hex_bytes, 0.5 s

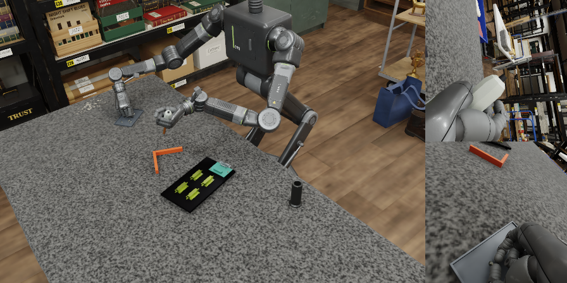R -472 1158 1729, 20 98 3, 15 0 -99, 0, tips 18 38 105, 19 56 106, 6 43 74, -10 40 66, -21 39 60. L -292 896 1344, -96 -27 -9, 3 -40 92, 0, tips 35 -65 102, 20 -41 65, 5 -39 65, -10 -35 61, -22 -33 58. Base. Camera 1155, -3 61 79, 100 5 0

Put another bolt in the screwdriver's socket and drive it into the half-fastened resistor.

80C7FF79E800800800FFC7FF8147EC80D7CD7ED8017F47F18008008008008008007F87F680A800800800FFF800800800800800800800800800800800800800800800800800800
